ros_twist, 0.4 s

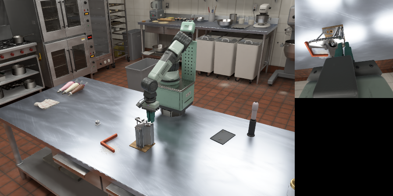R 466 128 191, 1 1 -100, -3 100 1, 10. Camera 1507 891 947, -72 -54 -43, -59 81 -4

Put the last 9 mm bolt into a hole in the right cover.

twist: {linear: {x: -0.122, y: 0.100, z: -0.010}, angular: {x: 0.24, y: -0.20, z: 0.43}}
gripper: {position: 0.017}
